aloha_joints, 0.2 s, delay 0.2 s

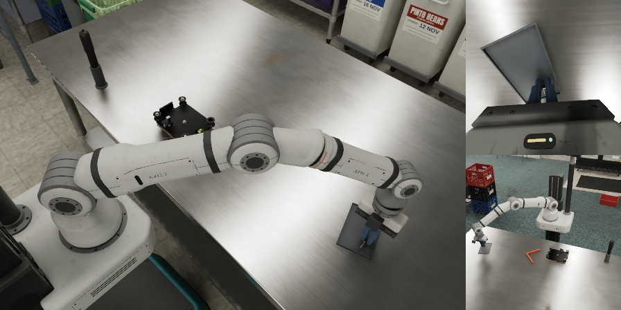R joints 43 69 48 -7 70 140, 556 -501 17, -18 0 -98, -1 -100 0, 8. Torso joints 460. Base. Camera -43 -594 923, 47 46 -75, 70 -72 -1
[0.752, 1.213, 0.842, -0.130, 1.223, 2.446, 0.07, 0.460, 0.000, 0.000, 0.000]

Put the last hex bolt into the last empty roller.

[0.754, 1.187, 0.843, -0.115, 1.260, 2.395, 0.00, 0.460, 0.000, 0.000, 0.000]
